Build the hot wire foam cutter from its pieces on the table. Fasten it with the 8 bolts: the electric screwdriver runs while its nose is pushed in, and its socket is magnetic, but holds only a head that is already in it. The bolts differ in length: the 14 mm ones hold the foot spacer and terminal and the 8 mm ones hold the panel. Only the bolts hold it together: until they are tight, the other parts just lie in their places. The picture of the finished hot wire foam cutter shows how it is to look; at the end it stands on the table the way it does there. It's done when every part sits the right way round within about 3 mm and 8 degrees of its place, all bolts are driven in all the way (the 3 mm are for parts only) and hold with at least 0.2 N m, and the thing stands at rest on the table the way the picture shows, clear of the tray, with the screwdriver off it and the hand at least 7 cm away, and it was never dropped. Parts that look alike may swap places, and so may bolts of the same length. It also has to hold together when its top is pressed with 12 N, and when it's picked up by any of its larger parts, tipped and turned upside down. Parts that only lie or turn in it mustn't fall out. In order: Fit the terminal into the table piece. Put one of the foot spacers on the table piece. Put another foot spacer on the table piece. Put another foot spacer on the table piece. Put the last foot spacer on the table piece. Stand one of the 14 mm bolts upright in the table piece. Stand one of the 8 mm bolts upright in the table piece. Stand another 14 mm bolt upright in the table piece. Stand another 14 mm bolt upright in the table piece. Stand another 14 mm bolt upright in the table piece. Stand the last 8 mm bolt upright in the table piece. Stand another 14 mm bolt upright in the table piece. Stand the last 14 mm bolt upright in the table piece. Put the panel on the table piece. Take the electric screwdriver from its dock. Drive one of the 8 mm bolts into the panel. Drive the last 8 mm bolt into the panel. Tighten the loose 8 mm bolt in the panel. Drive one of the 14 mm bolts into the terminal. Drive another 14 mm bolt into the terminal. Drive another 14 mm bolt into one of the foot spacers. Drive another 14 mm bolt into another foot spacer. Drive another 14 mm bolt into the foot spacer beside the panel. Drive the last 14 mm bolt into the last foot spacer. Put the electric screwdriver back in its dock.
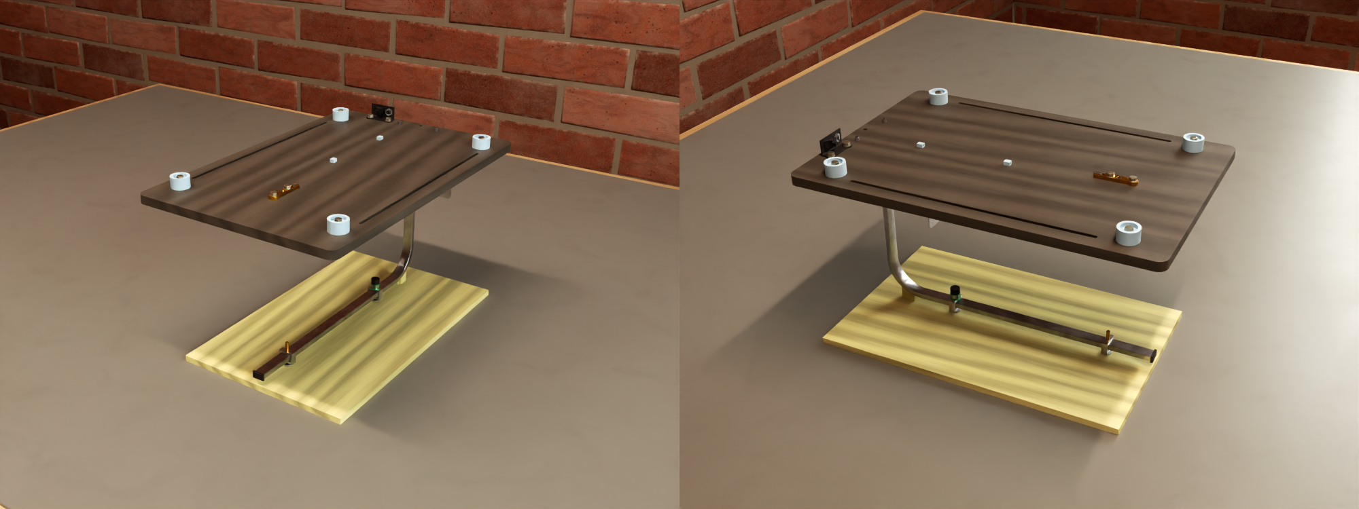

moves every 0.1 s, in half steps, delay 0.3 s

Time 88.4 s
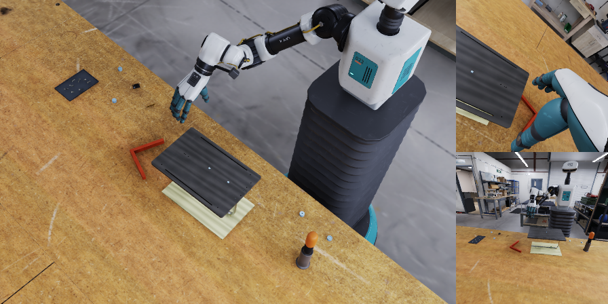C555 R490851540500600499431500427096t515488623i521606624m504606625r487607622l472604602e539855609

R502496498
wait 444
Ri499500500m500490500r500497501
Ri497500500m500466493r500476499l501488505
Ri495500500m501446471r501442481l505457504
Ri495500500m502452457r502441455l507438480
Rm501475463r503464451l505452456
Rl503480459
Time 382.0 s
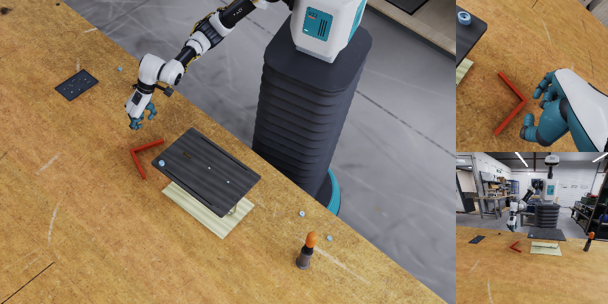C555 R447886554519598507427519435016t517525607i517569608m506543574r490540566l479539559e501849632

R464528598506532501500
R464526598504532504500
R466526596505532506500
R470528594505530506500
R470528594505528508500
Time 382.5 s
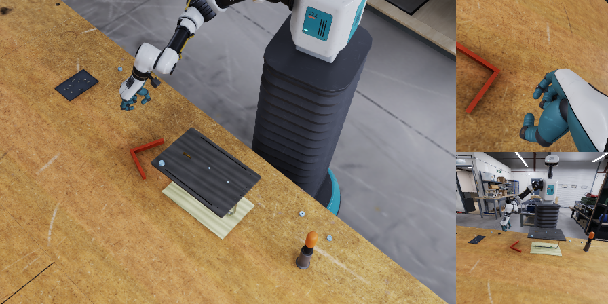C555 R438893578522597507411522460016t517525607i517569608m506543574r490540566l479539559e495835652

R468524596503528508500
R468524594503526508500
R468526594503526508500
R468526596501524510500
R468524600501522510500
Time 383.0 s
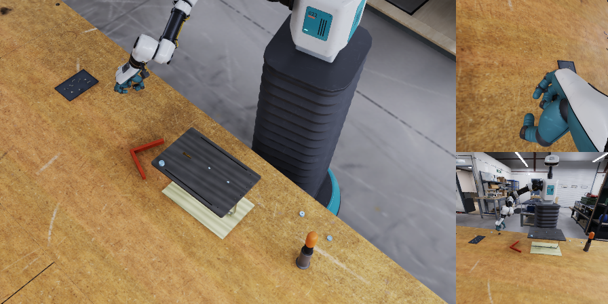C555 R429901603518598505403519485016t517525607i517569608m506543574r490540566l479539559e491817664

R468524600501522510500
R468524596499520512500
R468524598499520512500
R472522597499518512500
R475520589499516510500
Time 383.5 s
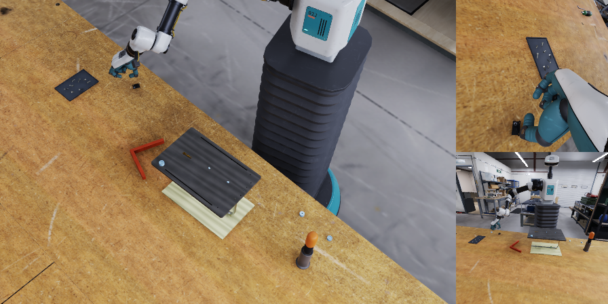C555 R420909627512599502401512505016t517525607i517569608m506543574r490540566l479539559e491810668

R478524579499512510500
R484524558499510508500
R492522537
R496516519500504502500
R499514508500502502500
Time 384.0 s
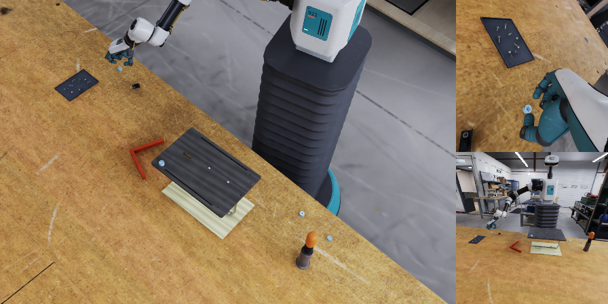C555 R412915650503600500402503520016t517525607i517569608m506543574r490540566l479539559e497819671

R500508500
R502502498
hold
hold
hold
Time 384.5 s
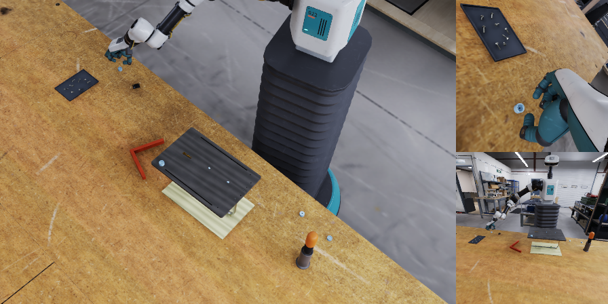C555 R410921656501600499403501523016t517525607i517569608m506543574r490540566l479539559e500827668

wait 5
R504498498
R504506496
R503514492
R503520488
R503520488
R503516492
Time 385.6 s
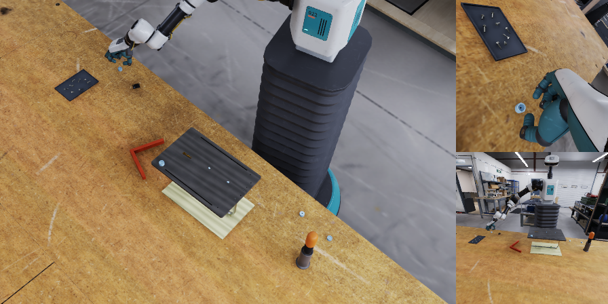C555 R410922656500600499403501523016t517525607i517569608m506543574r490540566l479539559e501829667

R502512498
R502506500
R504502500
R504498498
hold
